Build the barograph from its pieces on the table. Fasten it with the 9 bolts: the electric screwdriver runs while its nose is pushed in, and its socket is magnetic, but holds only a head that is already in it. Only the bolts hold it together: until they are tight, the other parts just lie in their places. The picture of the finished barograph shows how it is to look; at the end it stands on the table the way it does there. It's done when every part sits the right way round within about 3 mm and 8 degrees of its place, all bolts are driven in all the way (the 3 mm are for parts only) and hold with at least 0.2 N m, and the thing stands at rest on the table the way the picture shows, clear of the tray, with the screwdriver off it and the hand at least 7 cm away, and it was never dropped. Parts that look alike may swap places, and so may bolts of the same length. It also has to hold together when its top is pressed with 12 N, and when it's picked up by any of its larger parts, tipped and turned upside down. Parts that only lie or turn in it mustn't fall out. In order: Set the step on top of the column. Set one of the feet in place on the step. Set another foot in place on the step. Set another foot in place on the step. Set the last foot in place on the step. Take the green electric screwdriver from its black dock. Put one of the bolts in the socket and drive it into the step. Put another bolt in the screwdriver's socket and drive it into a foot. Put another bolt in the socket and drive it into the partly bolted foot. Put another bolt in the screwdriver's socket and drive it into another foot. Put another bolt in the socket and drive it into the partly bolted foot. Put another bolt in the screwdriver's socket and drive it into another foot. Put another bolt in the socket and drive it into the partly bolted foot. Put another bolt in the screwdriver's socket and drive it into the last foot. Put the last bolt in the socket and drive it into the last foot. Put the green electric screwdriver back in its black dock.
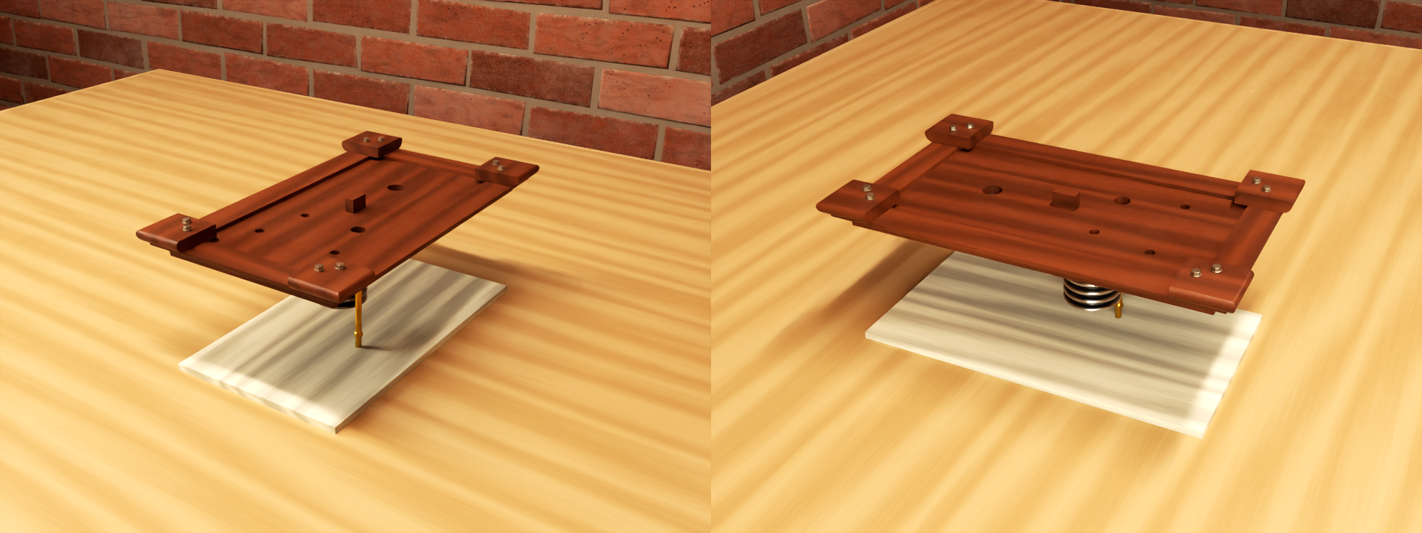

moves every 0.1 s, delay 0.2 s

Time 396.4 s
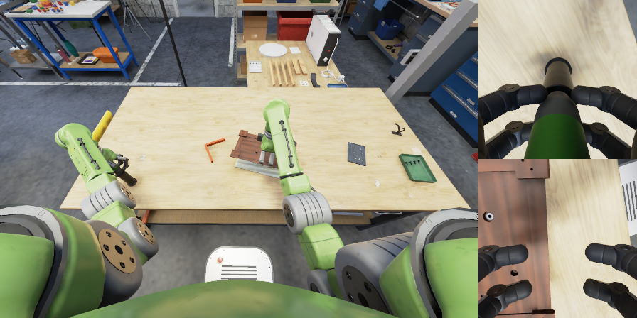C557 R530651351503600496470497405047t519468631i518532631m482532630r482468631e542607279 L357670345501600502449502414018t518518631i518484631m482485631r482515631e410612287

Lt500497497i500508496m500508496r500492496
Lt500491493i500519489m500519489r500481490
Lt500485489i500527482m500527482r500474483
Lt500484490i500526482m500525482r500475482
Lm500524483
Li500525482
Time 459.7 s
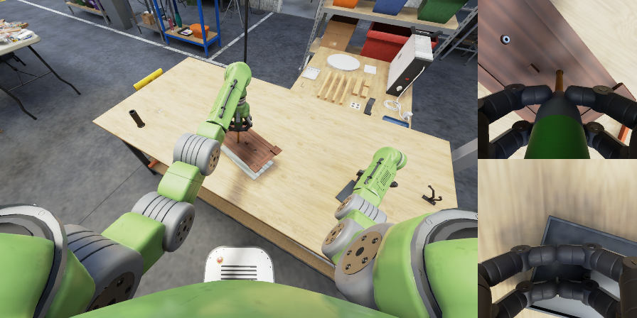C557 R647692330512599492446500416000t518494630i518506629m482507630r482493630e585622281 L498639384502600500400502502009t519513629i518488630m482490630r482512630e472587311

hold
L499504499
hold
hold
hold
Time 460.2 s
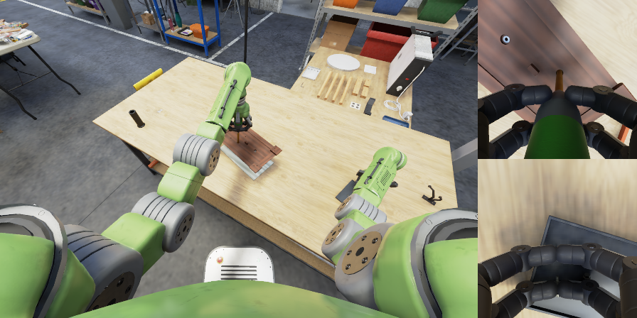C557 R647692330512599492446500416000t518494630i518506629m482507630r482493630e585622281 L498639384503600500400503502009t519513629i518488630m482490630r482512630e472587311

hold
hold
hold
L499504498
hold
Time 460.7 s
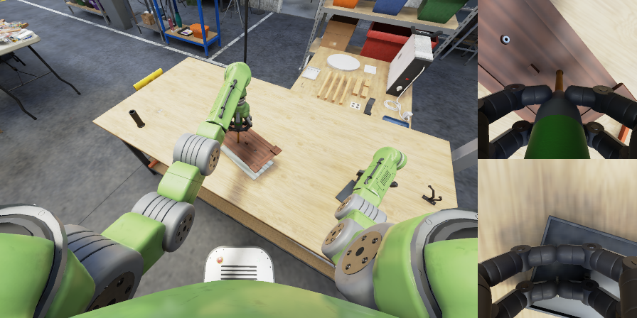C557 R647692330512599492446500416000t518494630i518506629m482507630r482493630e585622281 L498640384503600500400503502009t519513629i518488630m482490630r482512630e472587311

hold
hold
hold
L499504499
hold
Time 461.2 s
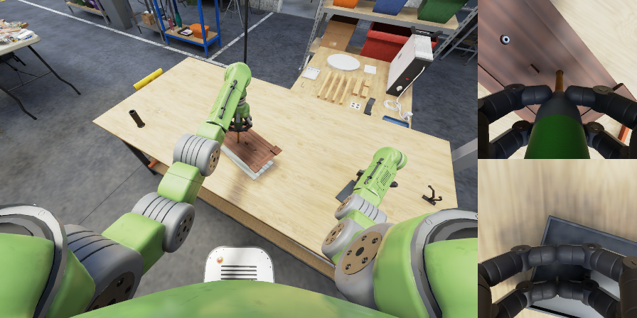C557 R647692330512599492446500416000t518494630i518506629m482507630r482493630e585622281 L498640384503600501400502502009t519513629i518488630m482490630r482512630e472587311

L498504498
hold
hold
hold
hold
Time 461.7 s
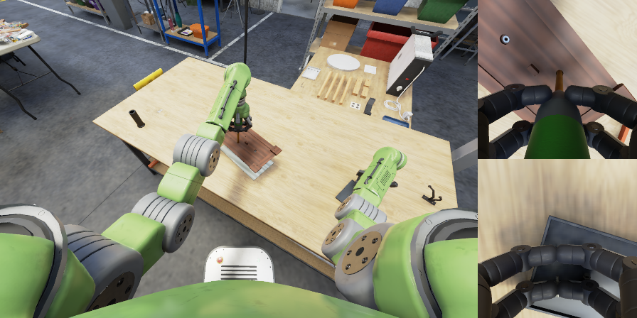C557 R647692330512599492446500416000t518494630i518506629m482507630r482493630e585622281 L498640384503600501400503502009t519513629i518488630m482490630r482512630e472588311

hold
R499500499 L499501499
R499497499 L499489498500497500500
R499493499 L499478498500495500500
R499489499 L499474499
R499487498 L499477498500499499500
R499488498 L498486497
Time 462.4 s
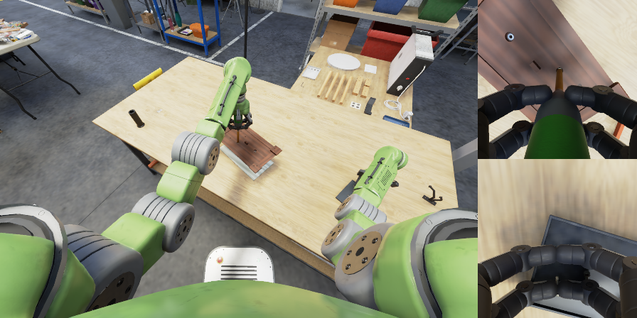C557 R646689330512599492446499416000t518494630i518506629m482507630r482493630e584622280 L498632383503600501400503498009t519513629i518488630m482490630r482512630e471583310

R498491498 L499492498
R499495499 L499496499
hold
hold
hold
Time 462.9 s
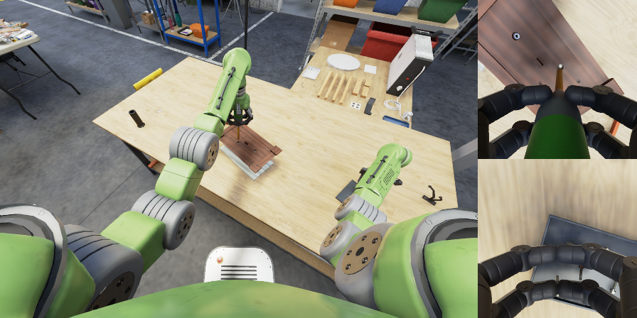C557 R646686330512599492446499416000t518494630i518506629m482507630r482493630e584621280 L498629383503600500400503497009t519513629i518488630m482490630r482512630e471581310

hold
hold
hold
hold
hold
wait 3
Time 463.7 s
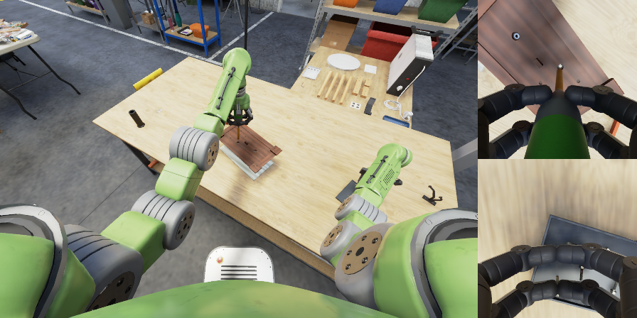C557 R646686330512599492446499416000t518494630i518506629m482507630r482493630e584621280 L498629383503600500400503497009t519513629i518488630m482490630r482512630e471581310

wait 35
R498498499 L499498498
R497498500501500501500 L501497497
R492497502502500503500 L506495494500501500500
R484495504504500505500 L513493490500503501500
R475493508506499508500 L522491485500505500500
R466492511508499511500 L530488480500506500500
R460490514510499513500 L536486476500507500500
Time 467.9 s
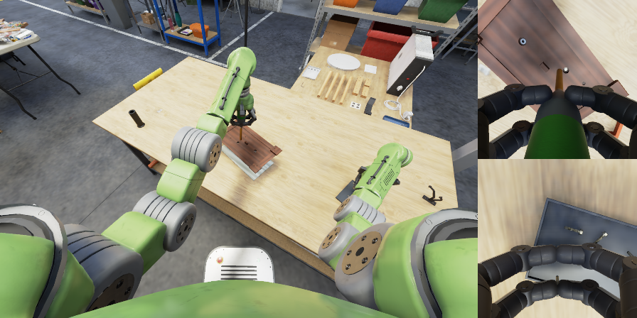C557 R640685332504600498447500415000t518494630i518506629m482507630r482493630e582622278 L504628380503600500400503502009t519513629i518488630m482490630r482512630e474580308

R455489515512499515500 L539485474500508500500
R454489515512499516500 L541485474500509500500
R453490514512499517500 L542485474500509500500e522496493
R453490514513499518500 L542485474500509499500
R452491512513500519500 L541485474500509499500
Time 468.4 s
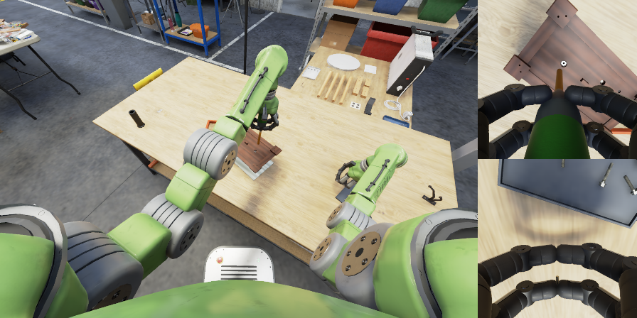C557 R615680342478596518448504415000t518494630i518506629m482507630r482493630e576624274 L526621366502600500401502517009t519513629i518488630m482490630r482512630e485576302

R451491510513500520500 L540486473500508500500
R450490509513500521500 L539485474500508500500e523489493
R451490508513500521500e488510488 L533487478500507499500
R451491508514500521500 L525490483500505499500
R451489508514500522500 L516496488500503500500
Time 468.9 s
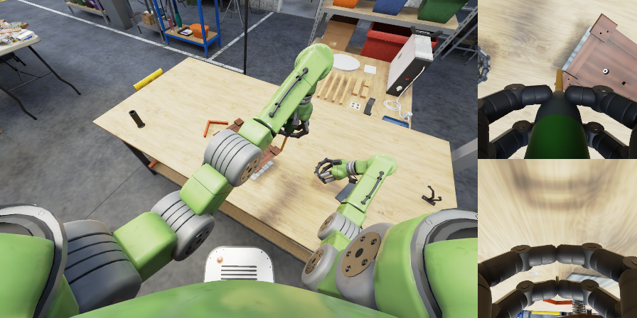C557 R588675349447575539446505416000t518494630i518506629m482507630r482493630e569628267 L548614353502600500405502532009t519513629i518488630m482490630r482512630e497572298

R452484506514500523500 L508503493500502499500
R453479501515500525500 L502509496
R454474497517501528500 L499507498
R460472494516501528500 L499503498
R467473493514501525500
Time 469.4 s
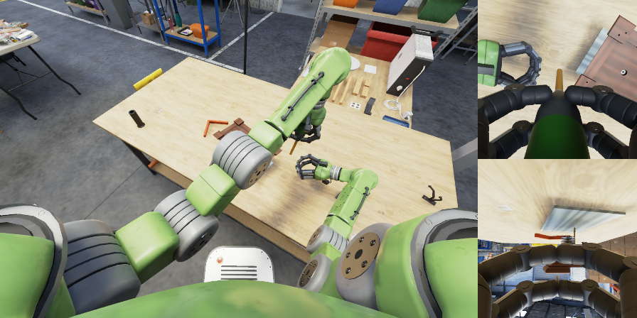C557 R562664351423533555443504418000t518494630i518506629m482506630r482493630e560633258 L553616350503600499406503535009t519513629i518488630m482490630r482512630e500572296

R476479495510500519500
R486488496506500511500
R493495498503500506500
R497498499 L498498499
hold
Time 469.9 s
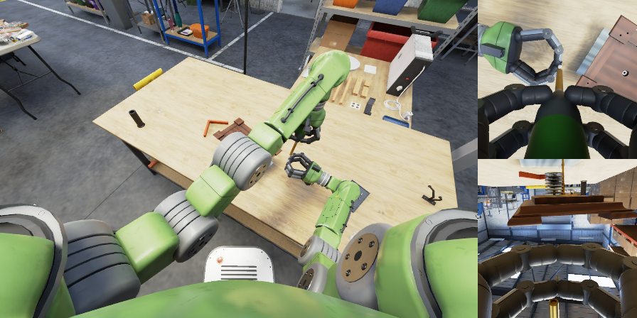C557 R551654350419501558442500419000t518494630i518506629m482506630r482493630e555636254 L553617350503600500406503535009t519513629i518488630m482490630r482512630e500573296

hold
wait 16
L499498498500501500500
L499499498500503500500
L498500498500507500500
L497500497500512500500
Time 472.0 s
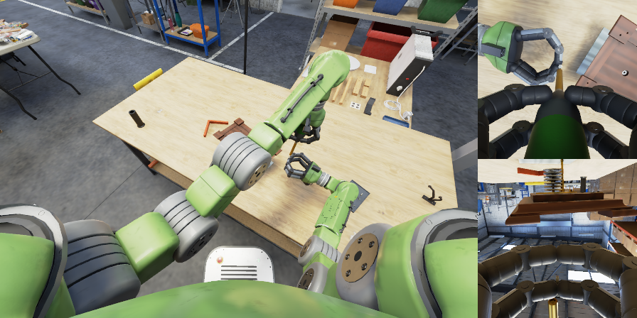C557 R551654350419501558442500419000t518494630i518506629m482506630r482493630e555636254 L553617350503600499407503536009t519513629i518488630m482490630r482512630e500573296

L497501497500516500500
L498502496500519500500
L498502496500518500500
L498501497500514500500
L498500498500509500500
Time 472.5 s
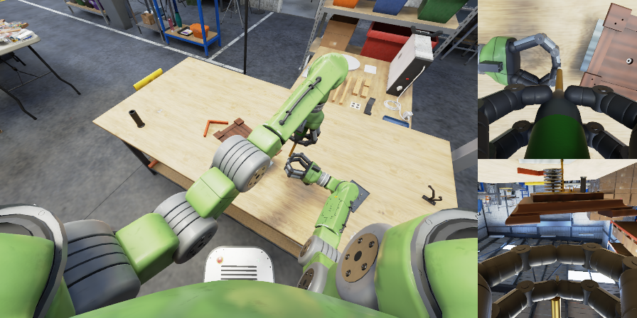C557 R551654350419501558442500419000t518494630i518506629m482506630r482493630e555636254 L553618349503600499422503563009t519513629i518488630m482490630r482512630e499576296

L499500499
L498500499
hold
hold
L498499498
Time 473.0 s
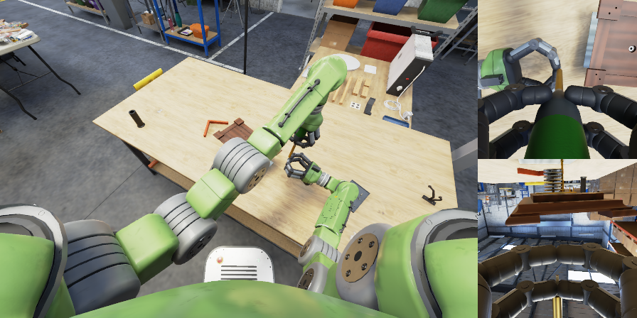C557 R551654350419501558442500419000t518494630i518506629m482506630r482493630e555636254 L552619349502600498427503569009t519513629i518488630m482490630r482512630e499577296

L498499497
hold
L500498498
hold
hold
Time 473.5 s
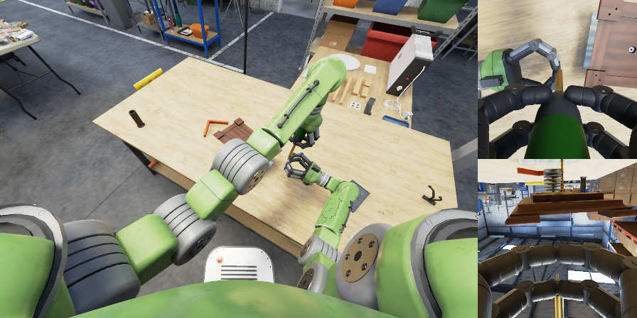C557 R551654350419501558442500419000t518494630i518506629m482506630r482493630e555636254 L552619349503600498427503569009t519513629i518488630m482490630r482512630e499577296

L500499499
L499499500
hold
L498498499
L497498499
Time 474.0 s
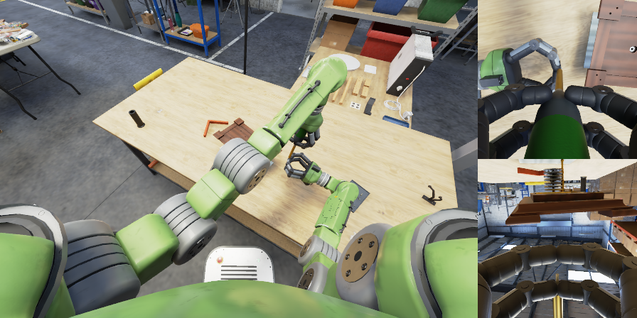C557 R551654350419500558442500419000t518494630i518506629m482506630r482493630e555636254 L553620349502600498427503569009t519513629i518488630m482490630r482512630e499577296

L497498498
hold
Rr500506496 L498498497
L499498497
L500499498
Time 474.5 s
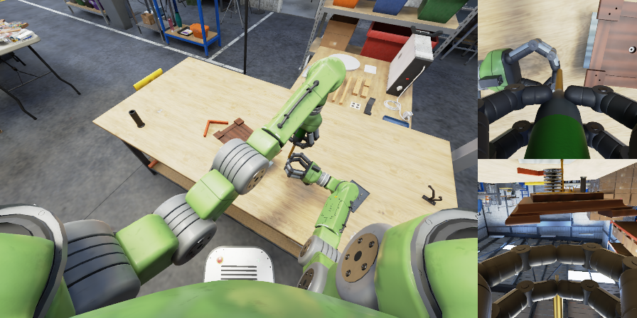C557 R551654350418501558442500418000t518494630i518506629m482506630r482493630e555636254 L552620349503600498427503569009t519513629i518488630m482490630r482512630e499577296

hold
L499499499
L499500499
hold
R499498499
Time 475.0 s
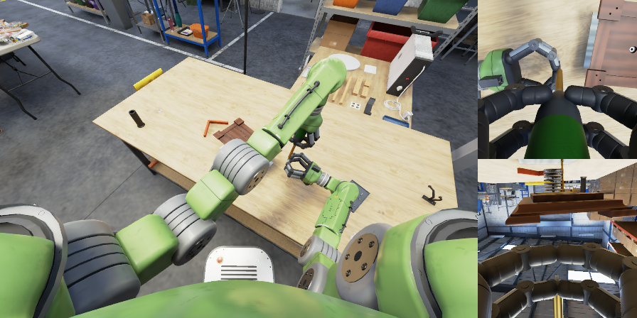C557 R551654350419501558442500419000t518494630i518506629m482507630r482493630e555636254 L553620349502600498427503569009t519513629i518488630m482490630r482512630e499577296

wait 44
Rm500494497
Rt500501499i500498498m500497498r500503498
Rt500496500i500503500m500503500r500498499
Rt500492501i500508501m500507501r500493501
Ri500508501m500508501r500492501
Rm500508501r500493501
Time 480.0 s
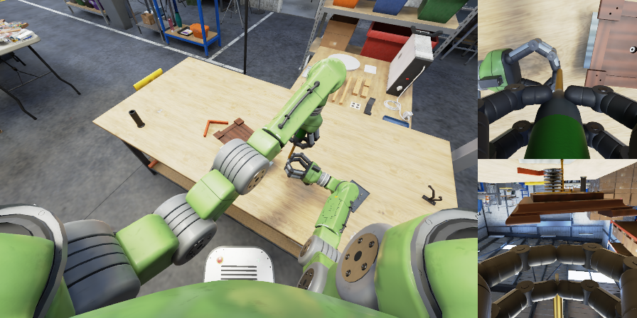C557 R551654350419500558442500419003t518490630i518509630m482509630r482491629e555636254 L553620349502600498427503569009t519513629i518488630m482490630r482512630e499577296

Rm500503500r500497500
hold
Rr500501500
R501499497
R504499495 L498497499
R510499491 L498494499
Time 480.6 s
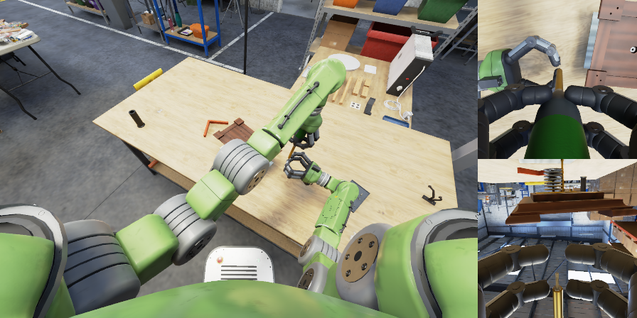C557 R551654349419501558442500419013t518486631i518514630m482515630r482485630e555636254 L553620349502600498427503569009t519513629i518488630m482490630r482512630e499578296

R516500487 L498490499
R517500488495500501500 L494489498501499500500
R516501491489501503500 L489491498500497500500
R517502493481502505500 L478496498500493500500
R518505494473502507500 L466502498500489500500
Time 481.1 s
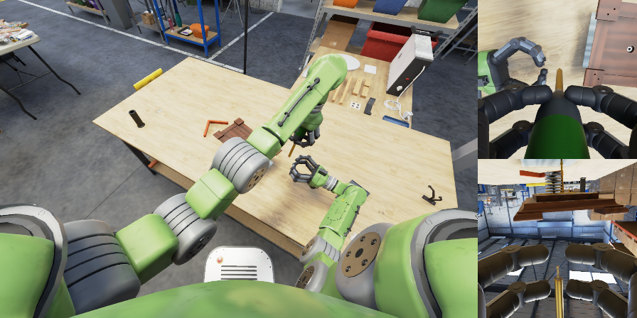C557 R558654345419503558442494419013t518486631i518514630m482515630r482486630e557635254 L551617349502600499426502568009t519513629i518488630m482490630r482512630e498576295

R521506494468504509500 L455505497499486500500
R524507493464507510500 L449505496499483500500
R525507493462509510500 L449506496499483501500e470512488
R525507493462511510500 L453506496499484501500
R526507493463513510500 L464506497499488501500
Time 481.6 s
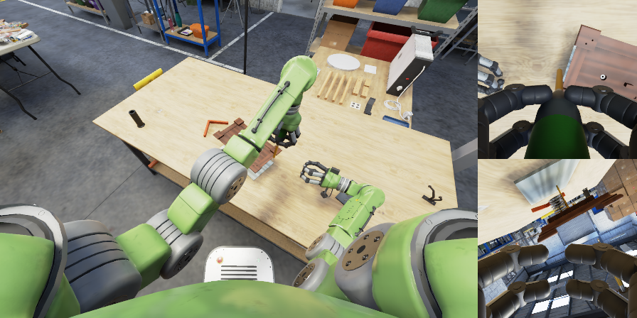C557 R571659342422523558441443443013t518486631i518514630m482515630r482486630e562631256 L530619348504600500412504548009t519513629i518488630m482490630r482512629e482582289

R525508493464515509500r500499500 L475507498499492501500
R526507493465517509500 L486511499499495501500
R525507493466518509500 L494515499
R525507494466520508500 L497511498
R525507493467522507500
